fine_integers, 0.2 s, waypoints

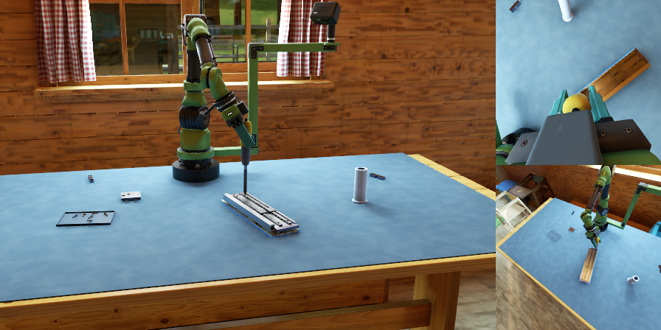R 315 129 197, 9 49 -86, 98 -21 -1, 39. Camera 1844 -194 570, -94 20 -28, 20 98 0
31484,12864,19689,-21367,-17251,-5657,3909

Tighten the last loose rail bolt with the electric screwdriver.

31556,12922,19405,-21378,-17287,-5766,145
